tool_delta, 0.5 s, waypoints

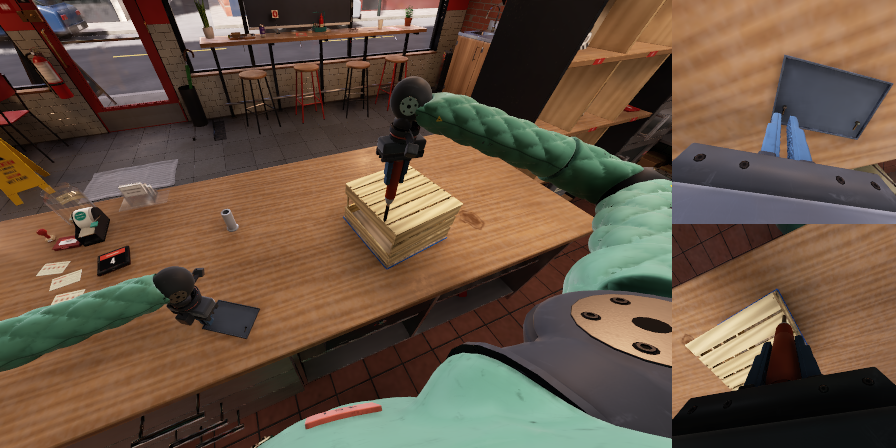R 163 402 558, 0 100 -1, -97 -1 -24, 30. L -389 726 291, 0 100 -1, 98 0 -20, 10. Base. Head -21 46. Camera 1522, 0 72 69, 100 0 0

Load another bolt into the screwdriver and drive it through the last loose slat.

R500500502499500500490 L500501499 B500500500 E502500
